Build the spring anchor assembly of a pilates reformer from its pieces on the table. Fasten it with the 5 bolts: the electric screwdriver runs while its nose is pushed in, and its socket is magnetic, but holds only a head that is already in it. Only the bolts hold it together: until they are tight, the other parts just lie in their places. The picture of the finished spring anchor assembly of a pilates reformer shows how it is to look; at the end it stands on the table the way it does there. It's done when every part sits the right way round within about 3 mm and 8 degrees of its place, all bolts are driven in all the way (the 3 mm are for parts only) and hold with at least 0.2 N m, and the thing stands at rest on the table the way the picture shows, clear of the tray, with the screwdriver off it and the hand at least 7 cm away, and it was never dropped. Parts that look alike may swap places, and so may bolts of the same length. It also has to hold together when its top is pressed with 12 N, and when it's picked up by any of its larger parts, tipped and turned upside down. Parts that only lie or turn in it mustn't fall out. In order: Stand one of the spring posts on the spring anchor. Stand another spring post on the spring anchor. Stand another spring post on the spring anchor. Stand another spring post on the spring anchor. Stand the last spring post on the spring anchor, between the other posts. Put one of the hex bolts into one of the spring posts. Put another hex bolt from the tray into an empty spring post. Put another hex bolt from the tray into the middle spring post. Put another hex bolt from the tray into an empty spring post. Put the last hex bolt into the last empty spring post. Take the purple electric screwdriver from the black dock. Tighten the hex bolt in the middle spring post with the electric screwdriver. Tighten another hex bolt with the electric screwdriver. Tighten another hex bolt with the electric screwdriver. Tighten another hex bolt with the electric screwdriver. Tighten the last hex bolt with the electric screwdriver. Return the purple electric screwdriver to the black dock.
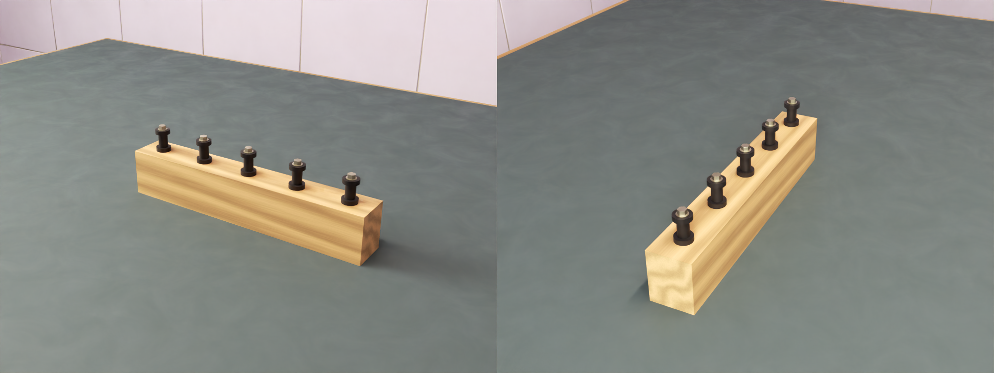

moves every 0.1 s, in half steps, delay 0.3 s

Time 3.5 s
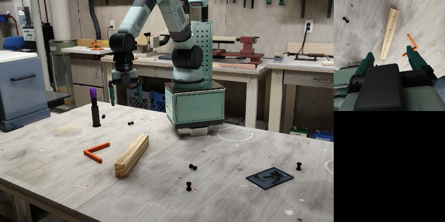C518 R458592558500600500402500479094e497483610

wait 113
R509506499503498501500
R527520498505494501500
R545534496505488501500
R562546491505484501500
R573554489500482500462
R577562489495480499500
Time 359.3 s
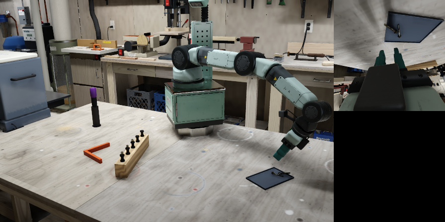C518 R601642535459586532438500421027e581560577

R502502496501462506500
R501502497501462506500
R501502497501464506500
R501502495501464506500
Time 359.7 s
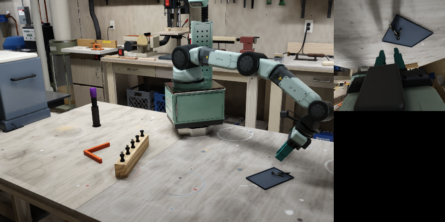C518 R602642534449583521463500407027e585561581

R503502493500462507500
R502502492500464507500
R503502493501464509500
R501502495499466510500
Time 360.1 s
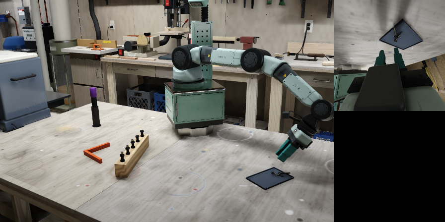C518 R602642533441581506491500400027e589558585

R502504496498468508500
R500508496499472505500
R497514495499480505500
R497518495499488503500
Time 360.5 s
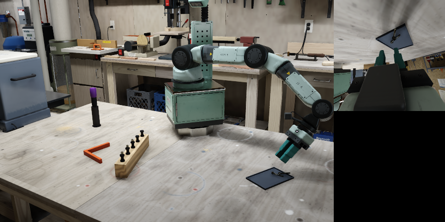C518 R602643531437576489517500402027e594556590

R496518498498494501500
hold
hold
hold
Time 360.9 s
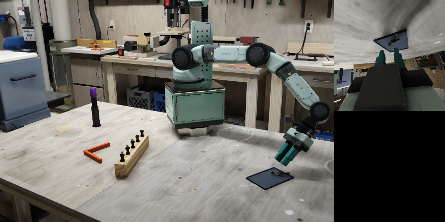C518 R602646530436574480531500405027e596555593

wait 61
R502494499
R502478496502502499500
R509468492502506496500
R518472487502512492500
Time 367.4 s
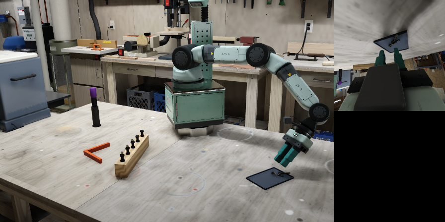C518 R601647530436574479531500405027e596555593

R526482482503516489500
R526494477503518489500
R520504479503518489500
R512514481501516490500
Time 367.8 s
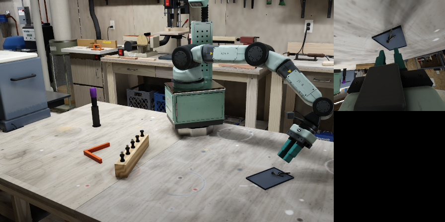C518 R605641528438577484525500403027e594554591

R505524485500512493500
R498528492500506496500
R495526496
hold
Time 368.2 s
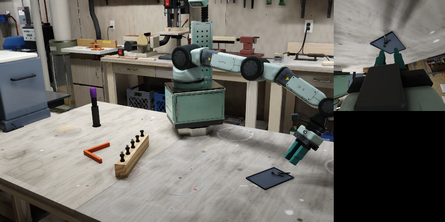C518 R609642524443582493512500401027e590567585

R500504500
hold
R500500500
hold
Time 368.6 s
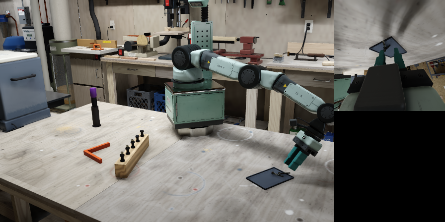C518 R608646523444583494510500401027e587575584

hold
hold
hold
hold
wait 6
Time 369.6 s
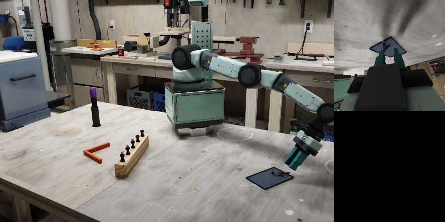C518 R608646523444583494511500401027e587574584

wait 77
R500494500502498499500
R499478498501492497500
R498468497501484495500
R495472496502476492500
R493482497501470490500
R495488499503468489500e503422517
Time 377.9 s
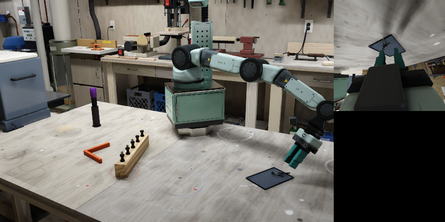C518 R608643523446584492515500401027e589568584

R496490498504466491500
R493494497504466491500
R493494497504464491500
R493494497505466492500
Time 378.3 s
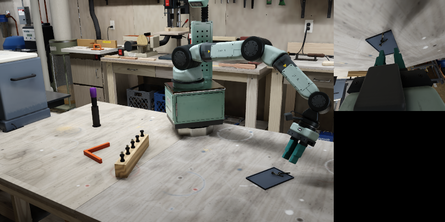C518 R606640522455588482537500407027e590547587

R493494497505466492500
R493496500506466494500
R492494498506464494500
R492496498504464495500
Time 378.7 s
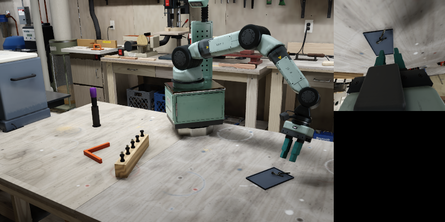C518 R605638521467591475560500420027e587536588

R493496500504464495500
R494496501505466497500
R493498500505466497500
R491500501503466498500
